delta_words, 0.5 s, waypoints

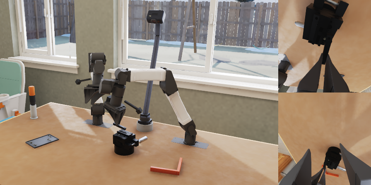R -261 508 1536, -3 92 -39, 31 38 87, 66. L -95 572 1398, -23 96 16, -54 0 -84, 10. Camera 728, 1 28 96, 100 -2 0

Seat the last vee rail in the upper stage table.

R left 16 down 13 away 13 tipaway 4 cw 15 tipright 12 L right 10 down 24 near 3 tipnear 6 cw 8 tipright 6 close 10
